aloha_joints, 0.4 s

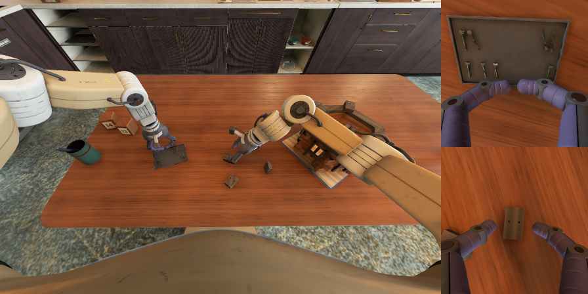R joints 55 18 -56 90 -77 -31 159, 426 -48 68, 20 44 -88, 94 -34 4, 46, tips 0 -32 146, 0 31 146. L joints 94 20 -122 72 -59 11 77, 465 248 35, 1 -2 -100, -39 92 -3, 6, tips 0 12 130, 0 -11 130. Torso joints 483. Base. Head 0 55. Camera 96 0 581, 57 0 -82, 0 -100 0
[1.635, 0.355, -2.133, 1.257, -1.025, 0.201, 1.347, 0.05, 0.000, 0.012, 0.130, 0.000, -0.011, 0.130, 0.965, 0.314, -0.982, 1.578, -1.351, -0.538, 2.776, 0.37, 0.000, -0.032, 0.146, 0.000, 0.031, 0.146, 0.483, 0.000, 0.000, 0.000, 0.000, 0.961]

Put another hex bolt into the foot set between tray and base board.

[1.619, 0.373, -2.089, 1.279, -0.962, 0.182, 1.361, 0.05, 0.000, 0.011, 0.130, 0.000, -0.011, 0.131, 1.387, 0.401, -1.204, 1.766, -1.497, -0.201, 2.870, 0.38, 0.000, -0.033, 0.146, 0.000, 0.032, 0.147, 0.481, 0.000, 0.000, 0.000, 0.001, 0.961]
